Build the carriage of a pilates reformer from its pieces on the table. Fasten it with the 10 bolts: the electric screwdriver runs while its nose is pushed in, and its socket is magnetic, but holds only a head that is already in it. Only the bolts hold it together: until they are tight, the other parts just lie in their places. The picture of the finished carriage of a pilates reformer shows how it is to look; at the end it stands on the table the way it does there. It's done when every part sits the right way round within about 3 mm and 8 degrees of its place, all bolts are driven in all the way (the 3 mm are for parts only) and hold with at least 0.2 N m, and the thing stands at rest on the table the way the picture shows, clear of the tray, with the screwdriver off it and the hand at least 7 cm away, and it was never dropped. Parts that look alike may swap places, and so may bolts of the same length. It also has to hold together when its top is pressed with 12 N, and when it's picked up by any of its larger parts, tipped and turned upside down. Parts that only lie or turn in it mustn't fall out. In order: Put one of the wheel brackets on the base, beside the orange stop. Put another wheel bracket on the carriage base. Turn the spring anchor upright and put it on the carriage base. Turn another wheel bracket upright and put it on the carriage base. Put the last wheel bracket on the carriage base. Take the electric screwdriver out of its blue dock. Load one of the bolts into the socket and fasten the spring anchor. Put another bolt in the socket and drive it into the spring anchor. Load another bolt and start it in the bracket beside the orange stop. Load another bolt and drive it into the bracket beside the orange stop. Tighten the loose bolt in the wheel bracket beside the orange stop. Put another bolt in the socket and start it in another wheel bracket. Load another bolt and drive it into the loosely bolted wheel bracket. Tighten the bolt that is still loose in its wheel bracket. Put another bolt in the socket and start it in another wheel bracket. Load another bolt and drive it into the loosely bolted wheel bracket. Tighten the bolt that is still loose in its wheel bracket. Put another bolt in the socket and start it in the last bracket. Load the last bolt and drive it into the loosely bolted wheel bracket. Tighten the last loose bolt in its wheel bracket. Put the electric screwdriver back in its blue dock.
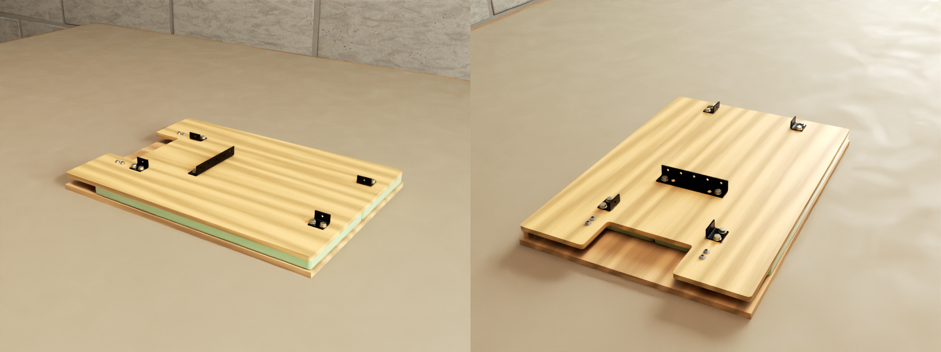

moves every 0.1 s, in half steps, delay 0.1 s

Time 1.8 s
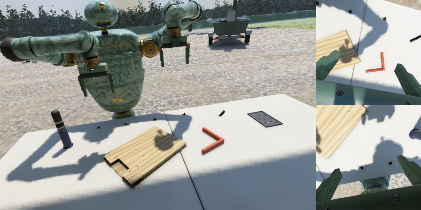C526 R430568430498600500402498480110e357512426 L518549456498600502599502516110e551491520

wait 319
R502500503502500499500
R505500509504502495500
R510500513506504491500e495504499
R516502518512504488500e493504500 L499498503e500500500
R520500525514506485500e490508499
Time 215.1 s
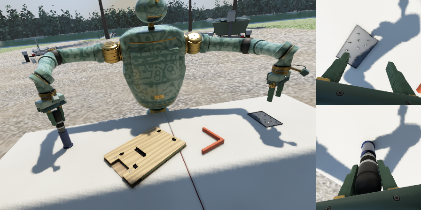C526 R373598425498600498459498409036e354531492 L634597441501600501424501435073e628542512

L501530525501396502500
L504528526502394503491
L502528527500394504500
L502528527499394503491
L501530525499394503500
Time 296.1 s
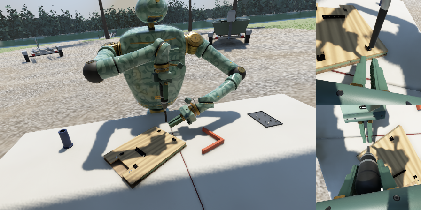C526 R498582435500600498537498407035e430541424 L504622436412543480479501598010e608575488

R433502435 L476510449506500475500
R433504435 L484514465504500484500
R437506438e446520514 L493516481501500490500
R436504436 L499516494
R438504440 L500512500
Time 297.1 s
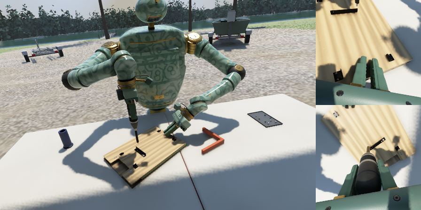C526 R465586403500600498537498407035e403549431 L499626424421559482479501598010e599570472

R497506495
hold
hold
hold
hold
hold
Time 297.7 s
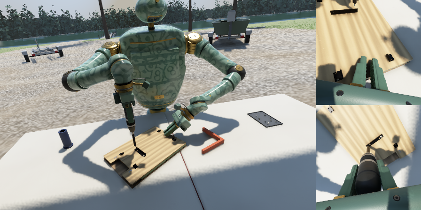C526 R463588401500600498537498407035e402551432 L499626424421559482479501598010e599570472

hold
hold
hold
hold
hold
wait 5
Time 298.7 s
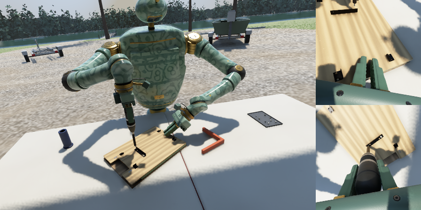C526 R463588401500600498537498407035e402551432 L499626424421559482479501598010e599570472

hold
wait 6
R500498500
R500502500
R498508501
R498510501e500518504
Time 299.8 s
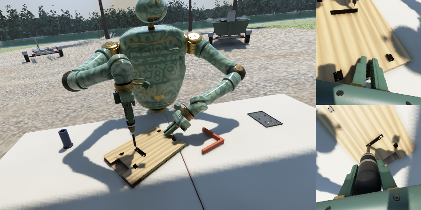C526 R463589401500600498537498407035e402551432 L499626424421559482479501598010e599570472

R498510501
R499508498
R499504498
R501502502
R503502501
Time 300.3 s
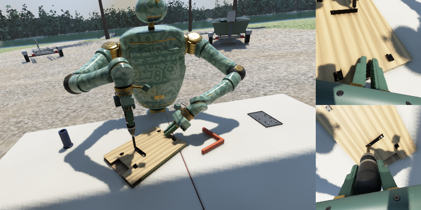C526 R463592401500600498537498407035e402554433 L499626424421559482479501598010e599570472

R502502499
R500502500
hold
R500500500
hold
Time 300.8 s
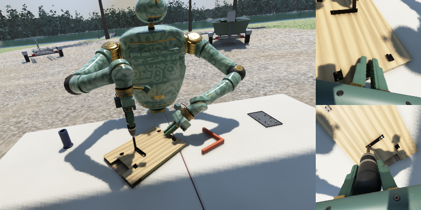C526 R463593401500600498537498407035e403555433 L499626424421559482479501598010e599570472

hold
hold
hold
hold
hold
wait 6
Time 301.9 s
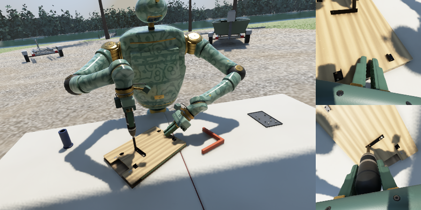C526 R463593401500600498537498407035e403555433 L499626424421559482479501598010e599570472

hold
R498498501
hold
R498500501
R501502502
R501502502
R500504500
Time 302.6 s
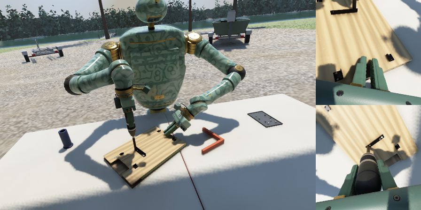C526 R463593401500600498537498407035e402556433 L499626424421559482479501598010e599570472

R500506500
R500506500
R500506500
hold
R501506502
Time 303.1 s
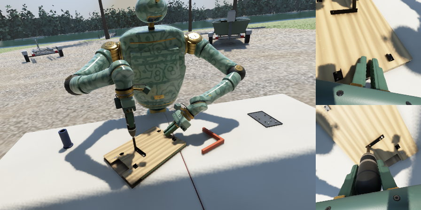C526 R463594401500600498537498407035e402556433 L499626424421559482479501598010e599570472

R498506501
hold
hold
R500506500
R502506499
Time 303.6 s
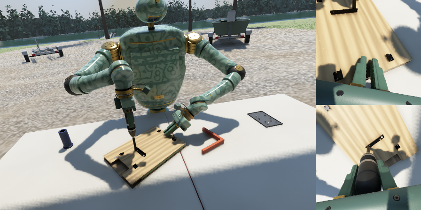C526 R463594401500600498537498407035e402556433 L499626424421559482479501598010e599570472

hold
hold
hold
R498504501
hold
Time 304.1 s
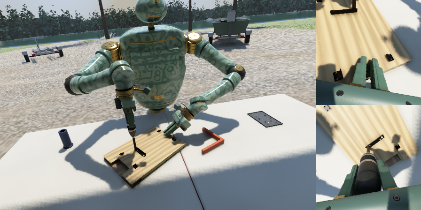C526 R463594401500600498537498407035e403556433 L499626424421559482479501598010e599570472

hold
R499504498
hold
hold
hold
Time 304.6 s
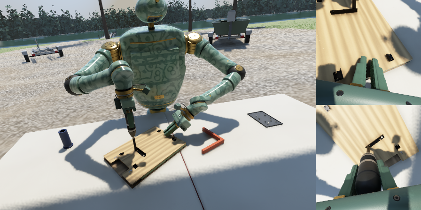C526 R463594401500600498537498407035e402556433 L499626424421559482479501598010e599570472

hold
hold
hold
hold
hold
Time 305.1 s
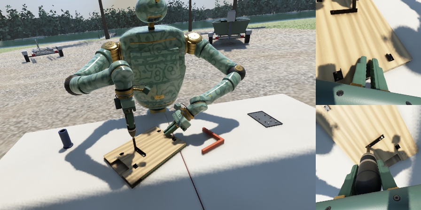C526 R463594401500600498537498407035e402556433 L499626424421559482479501598010e599570472

hold
hold
hold
hold
hold
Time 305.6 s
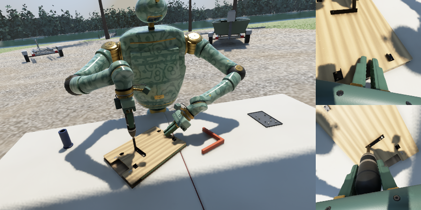C526 R463594401500600498537498407035e402556433 L499626424421559482479501598010e599570472

R498506501
R498508501
hold
R500508500
hold
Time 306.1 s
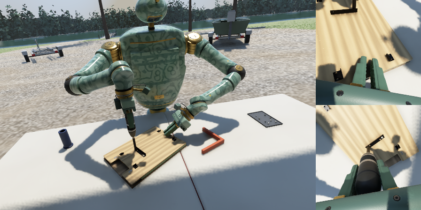C526 R463594401500600498537498407035e402556433 L499626425421559482479501598010e599570472

hold
R500508500
hold
hold
hold
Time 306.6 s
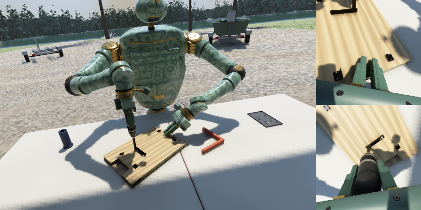C526 R463595401500600498537498407035e402557433 L499626425422559482479501598010e599570472

hold
hold
hold
hold
hold
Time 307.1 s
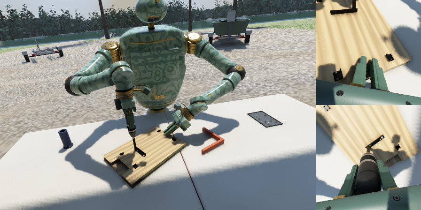C526 R463595401500600498537498407035e402557433 L499626425421559482479501598010e599570472

hold
hold
hold
hold
hold
